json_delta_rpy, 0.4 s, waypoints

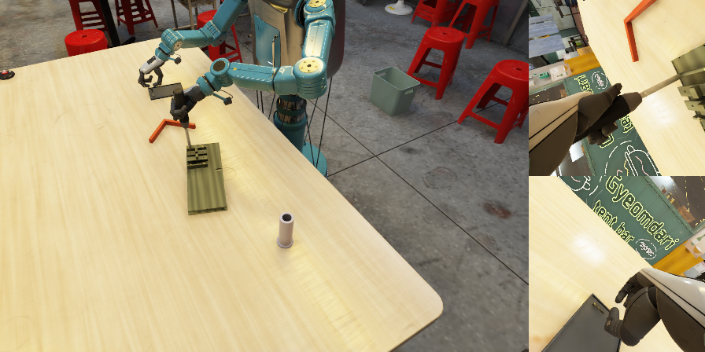R 590 -221 35, 12 -1 -99, 99 -11 12, 3, tips 17 34 107, 18 61 108, 6 43 74. L 637 274 176, 69 56 -46, -58 81 11, 0, tips 67 -96 78, 21 -32 73, 5 -29 63. Base. Camera 839 1181 833, -36 -61 -71, -87 50 1

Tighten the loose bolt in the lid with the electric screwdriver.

{"right": {"position": {"x": 0.3, "y": 0.1, "z": -0.2}, "thumb": {"thumb_x": 0.4, "thumb_y": -0.4, "thumb_z": -0.1}, "index": {"index_x": 0.4, "index_y": -0.7, "index_z": -0.2}, "middle": {"middle_x": 0.0, "middle_y": 0.1, "middle_z": 0.2}}, "left": {"position": {"x": 1.0, "y": 0.2, "z": -5.4}, "rotation": {"roll": 0.2, "pitch": 0.0, "yaw": 0.0}, "thumb": {"thumb_x": -2.4, "thumb_y": 0.0, "thumb_z": 1.9}, "index": {"index_x": 0.3, "index_y": 0.1, "index_z": -8.3}, "middle": {"middle_x": 0.7, "middle_y": -5.8, "middle_z": -5.6}}, "base": {"forward": 0.1, "left": 0.0, "turn_left": 0.0}}
